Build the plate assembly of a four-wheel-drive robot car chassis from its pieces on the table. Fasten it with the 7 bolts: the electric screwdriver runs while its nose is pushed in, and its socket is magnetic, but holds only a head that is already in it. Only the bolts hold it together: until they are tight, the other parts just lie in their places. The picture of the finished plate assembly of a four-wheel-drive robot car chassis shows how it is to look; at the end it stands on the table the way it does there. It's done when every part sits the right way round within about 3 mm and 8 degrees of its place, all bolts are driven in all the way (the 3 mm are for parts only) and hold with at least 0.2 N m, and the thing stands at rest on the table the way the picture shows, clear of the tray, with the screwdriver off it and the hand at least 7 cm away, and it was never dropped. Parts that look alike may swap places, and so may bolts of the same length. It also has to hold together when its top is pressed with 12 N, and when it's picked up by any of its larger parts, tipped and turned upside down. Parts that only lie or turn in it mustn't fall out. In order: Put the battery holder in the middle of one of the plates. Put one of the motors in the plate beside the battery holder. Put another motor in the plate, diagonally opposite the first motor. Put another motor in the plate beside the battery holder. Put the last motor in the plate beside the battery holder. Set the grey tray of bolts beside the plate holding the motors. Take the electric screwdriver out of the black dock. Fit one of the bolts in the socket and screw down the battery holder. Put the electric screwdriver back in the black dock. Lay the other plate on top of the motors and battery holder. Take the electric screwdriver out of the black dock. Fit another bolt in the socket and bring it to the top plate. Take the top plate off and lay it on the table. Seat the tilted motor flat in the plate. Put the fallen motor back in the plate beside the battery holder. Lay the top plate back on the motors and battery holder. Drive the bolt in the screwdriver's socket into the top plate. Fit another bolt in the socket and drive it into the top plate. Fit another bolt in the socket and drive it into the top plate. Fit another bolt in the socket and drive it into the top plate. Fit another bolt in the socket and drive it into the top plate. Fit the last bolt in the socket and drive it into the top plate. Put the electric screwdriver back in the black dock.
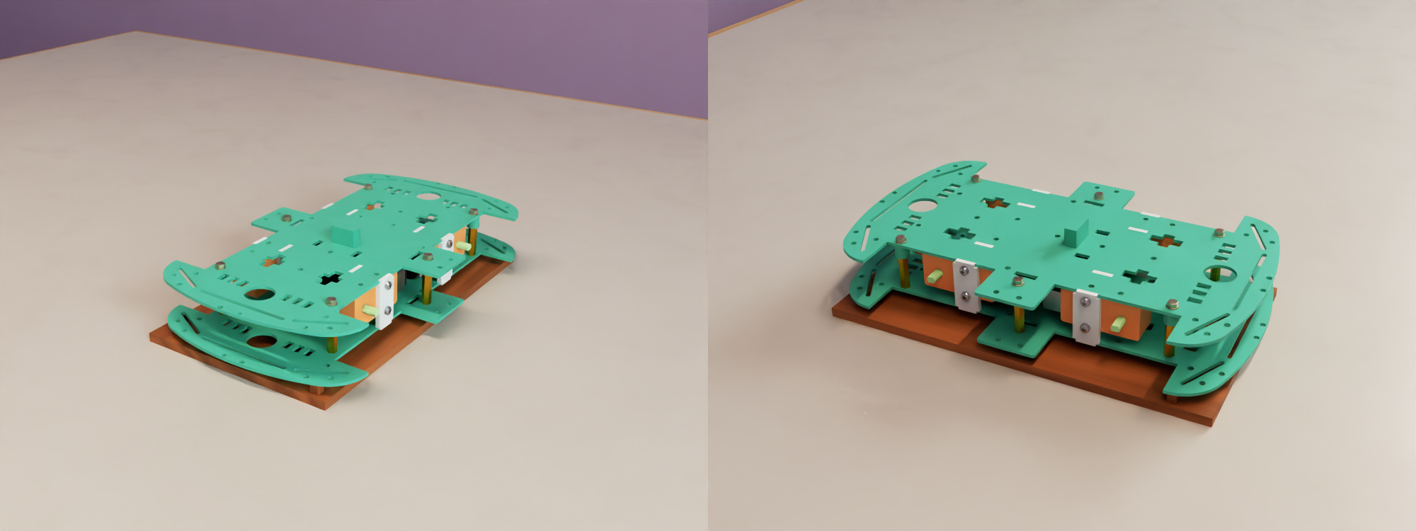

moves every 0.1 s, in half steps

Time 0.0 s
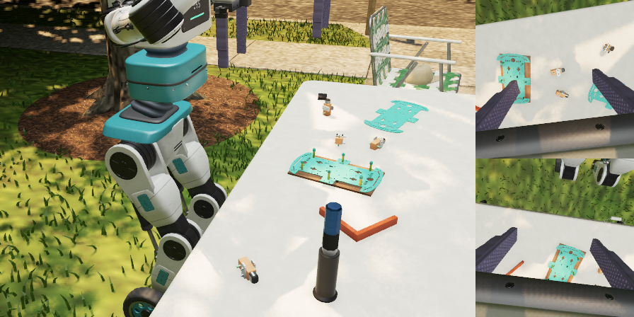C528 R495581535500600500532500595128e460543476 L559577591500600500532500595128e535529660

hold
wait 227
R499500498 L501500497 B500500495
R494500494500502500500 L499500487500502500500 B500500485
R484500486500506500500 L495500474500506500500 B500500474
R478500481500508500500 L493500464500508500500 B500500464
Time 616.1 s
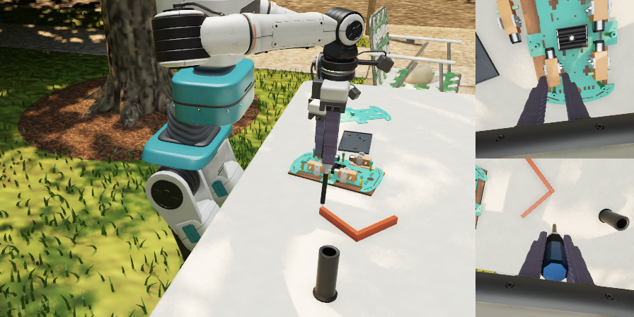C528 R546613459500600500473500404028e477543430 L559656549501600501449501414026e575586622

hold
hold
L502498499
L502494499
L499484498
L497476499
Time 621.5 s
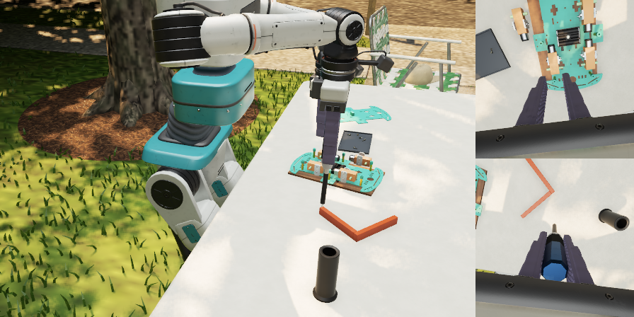C528 R546613459499600500473500404028e477543430 L559640549500600501449501414028e577578621

hold
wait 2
L500500500500500500519
L506500501498500497500
L513500501494500490500
L528502503488498481500
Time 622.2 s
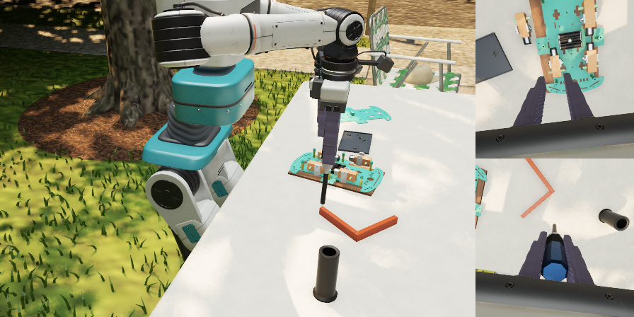C528 R546613459499600500473500404028e477543430 L561640549504600499449501414032e577578622

L544506502483498470500
L560514504478498462500
L568522506476498459500
L566526507476498459500
L556528506477498465500
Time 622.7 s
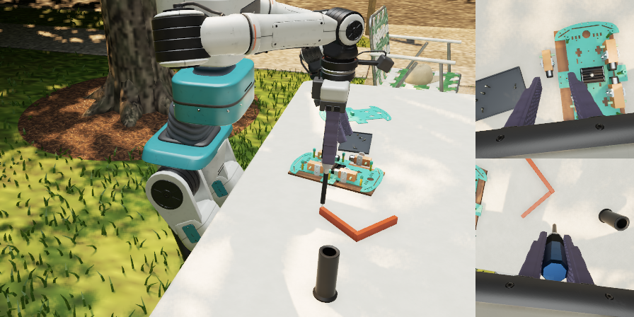C528 R546613459500600500473500404028e477543430 L577645550538590480451501413047e575581635

L539522506483498473500
L524514504489498483500
L511508502495500492500
hold
L500500500
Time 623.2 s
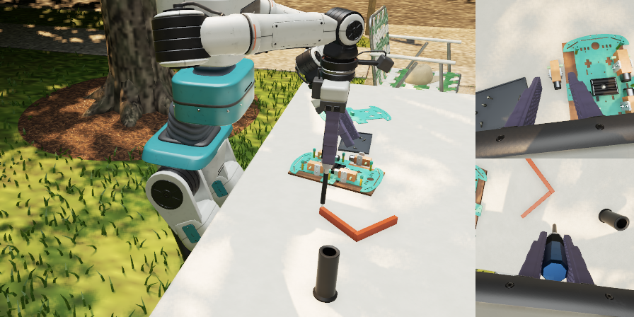C528 R546613459499600500473500404028e477543430 L583648551550582473452500412047e572585641

hold
hold
hold
hold
hold
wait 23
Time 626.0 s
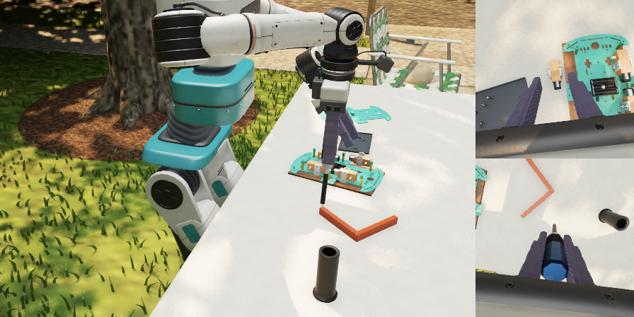C528 R546613459499600500473500404028e477543430 L583648551550582473452500412047e572585641

hold
hold
hold
hold
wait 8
L502506499e502496496
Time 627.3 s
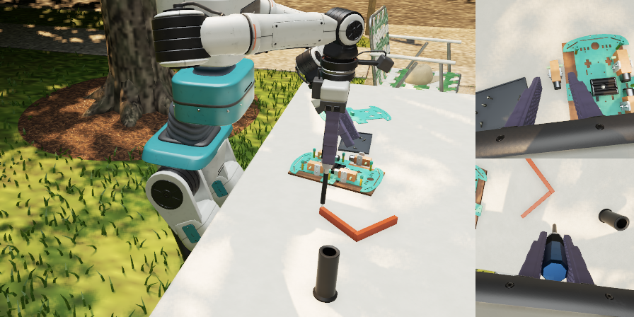C528 R546613459499600500473500404028e477543430 L583648551550582473452500412047e572585641

L503512498
L508520495
L515528493500498500500
L515528490
L515526490
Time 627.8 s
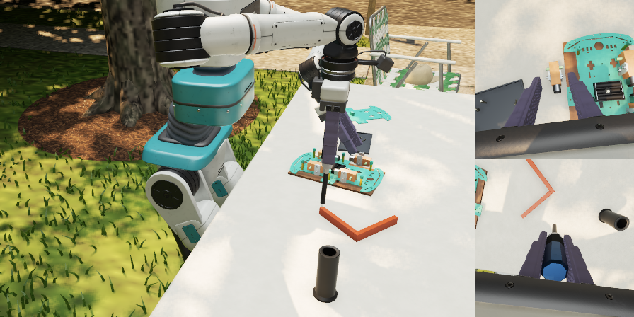C528 R546613459499600500473500404028e477543430 L586654550551582473453500412047e572587639

L513520494
L509514496
L505510497
L503506498
L502504499
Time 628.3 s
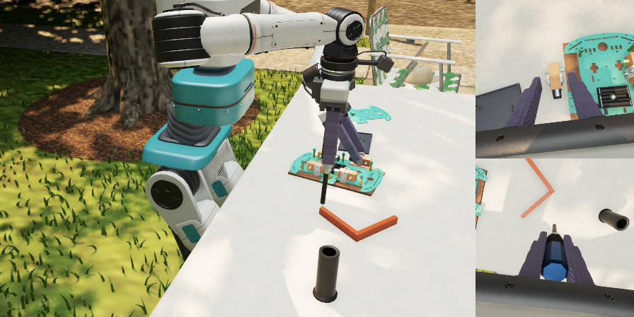C528 R546613459500600500473500404028e477543430 L588658548551582473453500412047e571589639

hold
hold
hold
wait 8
L500500500500500500460
L500500500500500500460
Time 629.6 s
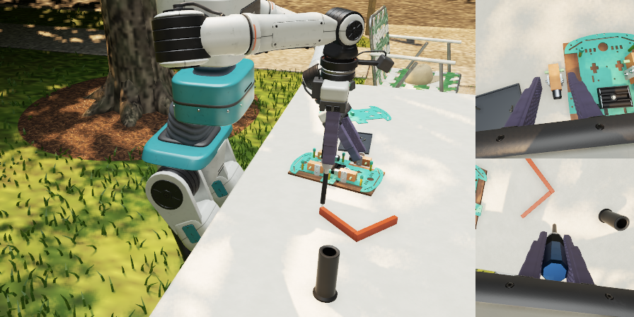C528 R546613459499600500473500404028e477543430 L588659548551582473453500412047e571589639

L500500500500500500460
L500500500500500500460
hold
hold
hold
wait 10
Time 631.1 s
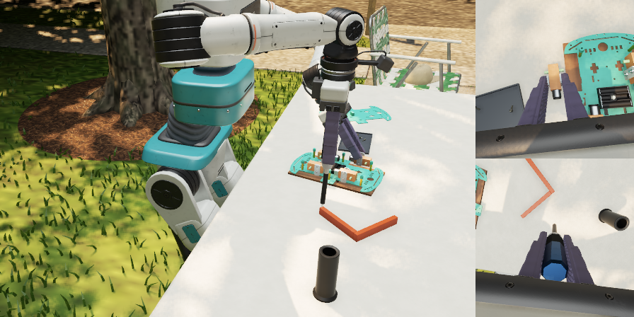C528 R546613459499600500473500404028e477543430 L588658548551582473453500412024e571589639

hold
hold
hold
hold
hold
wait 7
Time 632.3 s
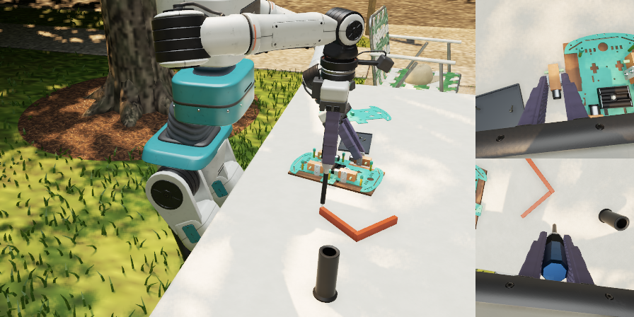C528 R546613459499600500473500404028e477543430 L588658548551582473453500412024e571589639

hold
hold
hold
hold
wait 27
L500496500
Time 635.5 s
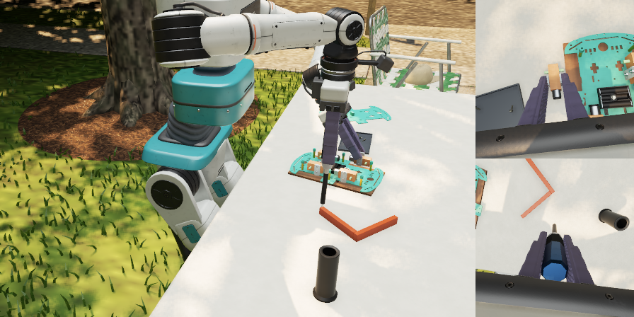C528 R546613459499600500473500404028e477543430 L588658548551582473453500412024e571589638

L500490500
L500482500498498501500
L498474501495496503500
L497472507488492508500
L495472510483488514500e493484538
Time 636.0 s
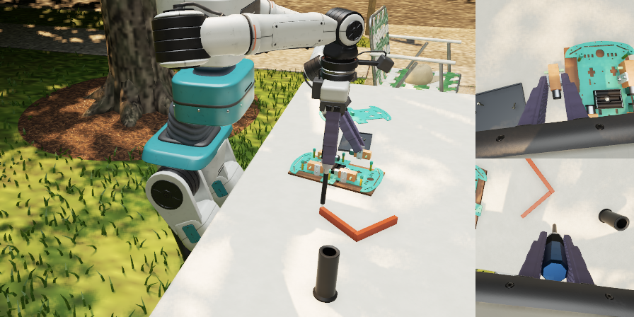C528 R546613459499600500473500404028e477543430 L588653549548582470457492410024e571587641

L490476518477482520500
L487482525471478526500
L483490532468474532500
L482490538468472535500
L480492544469472534500
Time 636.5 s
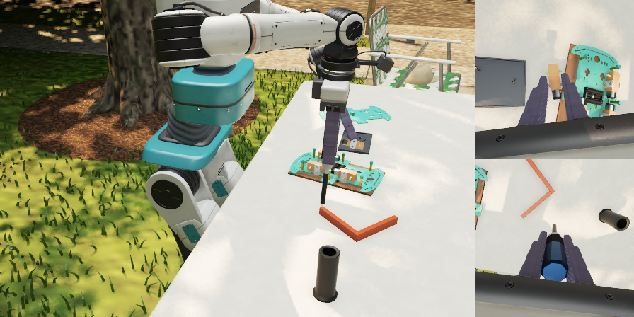C528 R546613459499600500473500404028e477543430 L584648558533583456486458410024e563585660

L480496546471474536500
L479498549473474539500
L477496553474472541500
L478496555477474541500
R500498500 L478496555480476544500
